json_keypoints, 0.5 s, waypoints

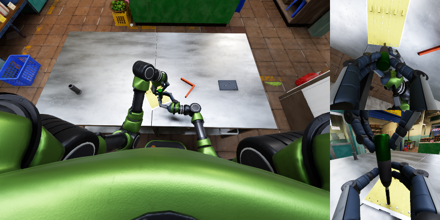R 451 49 890, 63 77 2, 77 -64 2, 23, tips 0 -20 144, 12 20 146, -12 20 146. L 458 53 948, 0 0 -100, 51 -86 0, 19, tips 0 17 143, 12 -17 145, -12 -20 146. Base. Camera 88 3 1577, 36 2 -93, 6 -100 0
{"right": {"points": [374.8, -43.5, 887.3, 434.3, 62.9, 889.1, 467.7, 35.5, 890.0], "thumb": [0.0, -20.1, 143.9], "index": [11.5, 20.3, 145.9], "middle": [-11.5, 20.2, 145.8]}, "left": {"points": [457.8, 53.6, 1067.6, 467.7, 36.6, 947.7, 448.0, 69.8, 947.6], "thumb": [0.0, 17.1, 142.5], "index": [11.5, -17.1, 145.1], "middle": [-11.5, -20.2, 145.6]}, "base": [0.0, 0.0, 0.000]}

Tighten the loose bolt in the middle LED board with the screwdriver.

{"right": {"points": [375.3, -43.5, 879.6, 440.6, 58.1, 881.6, 462.5, 40.0, 882.0], "thumb": [0.0, -2.9, 137.7], "index": [11.5, 6.6, 141.1], "middle": [-11.5, 4.4, 139.8]}, "left": {"points": [456.8, 53.5, 1063.2, 463.2, 42.7, 943.2, 451.1, 63.0, 943.1], "thumb": [0.0, -8.7, 129.7], "index": [11.5, 3.2, 136.8], "middle": [-11.5, 4.9, 134.6]}}
